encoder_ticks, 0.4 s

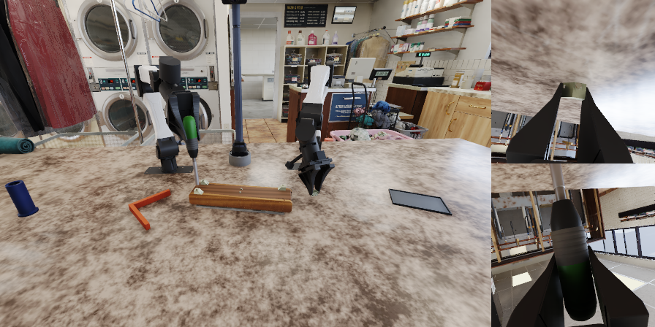R joints 30 -35 129 19 89 0, 340 -134 986, 79 48 -39, -52 86 0, 33. L joints 24 -21 149 22 113 34, 299 240 780, 58 17 -80, -28 96 0, 24. Camera 922 -11 1167, -91 4 -41, 5 100 -1
2394,1652,3517,2262,3065,2044,33,2326,1807,3749,2296,3338,2436,24

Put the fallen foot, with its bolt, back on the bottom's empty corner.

2394,1652,3517,2262,3065,2044,23,2240,1925,3606,2444,3209,2400,20
